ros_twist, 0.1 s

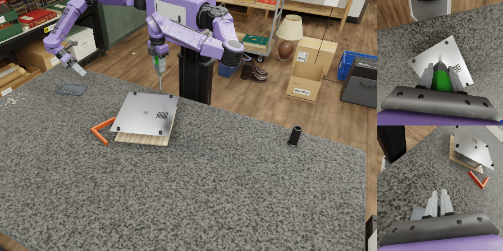R 492 -312 119, -19 73 -65, 62 61 50, 10. L 369 128 252, -1 -1 -100, 18 98 -1, 33. Base. Camera 1252 941 919, -62 -45 -65, -60 80 1

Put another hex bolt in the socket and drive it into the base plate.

right_twist: {linear: {x: 0.083, y: -0.117, z: -0.004}, angular: {x: -0.63, y: -0.70, z: 0.80}}
right_gripper: {position: 0.010}
left_twist: {linear: {x: -0.027, y: 0.138, z: -0.015}, angular: {x: 0.00, y: 0.00, z: 0.00}}
left_gripper: {position: 0.023}
cmd_vel: {linear: {x: 0.000, y: 0.000}, angular: {z: 0.00}}
